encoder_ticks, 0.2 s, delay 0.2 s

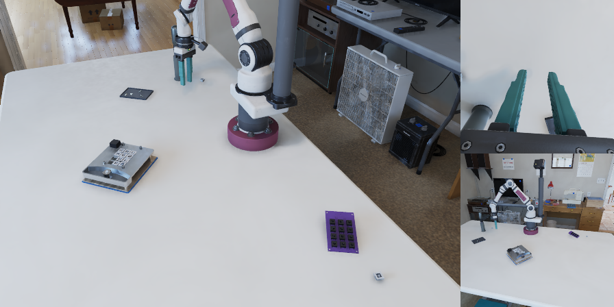R joints 73 33 111 -7 42 -31, 121 -358 75, 4 1 -100, 83 56 4, 30. Camera 478 984 721, -30 -75 -59, -93 38 0
2877,2423,3309,1967,2527,1695,30

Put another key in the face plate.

2997,2519,3128,1905,2625,1610,30
